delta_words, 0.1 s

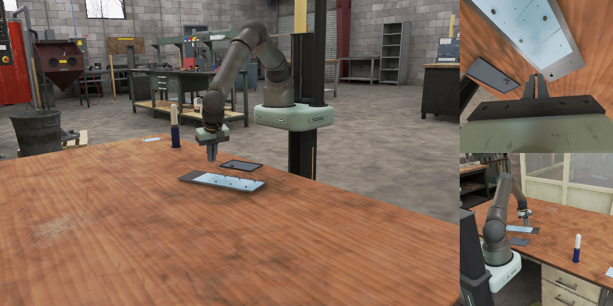R -79 376 1342, -9 95 31, -92 4 -40, 5. Base. Camera 1209, -1 26 97, 100 3 0

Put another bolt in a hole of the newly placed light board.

R left 12 down 1 near 13 tipnear 5 ccw 15 tipright 2 close 1
